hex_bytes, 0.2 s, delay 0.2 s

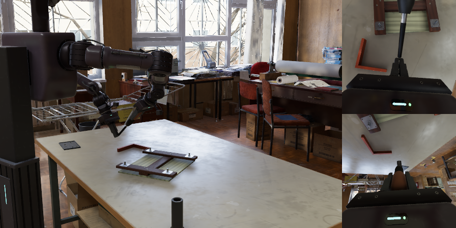R -186 417 1881, -58 70 41, -57 0 -82, 34. L -298 535 1959, 42 86 -29, -57 0 -82, 2. Base. Camera 651, 0 21 98, 100 0 0

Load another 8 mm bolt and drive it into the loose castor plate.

8047FF8028057F461EFE58047E97FA800800800FFB800800800
